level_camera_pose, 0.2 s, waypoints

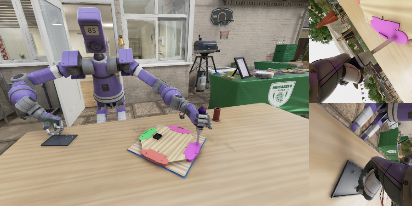R -560 435 667, 41 72 -56, 52 32 79, 0, tips 17 39 106, 19 50 107, 7 44 66, -10 42 59. L 256 309 544, 93 8 -36, 37 -3 93, 0, tips 35 -63 102, 20 -36 70, 5 -35 69, -9 -32 63. Base. Camera 464, -1 36 93, 100 3 0
R360609417541572444552532579000t500500500i500500500m500500500r500500500 L564577386593508464537497593000t500500500i500500500m500500500r500500500 B500500500

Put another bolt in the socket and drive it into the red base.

Rt501502498i501497499m500500501r500499501 L564579386593508464537496593000t499498499i502493487m500490487r499488490
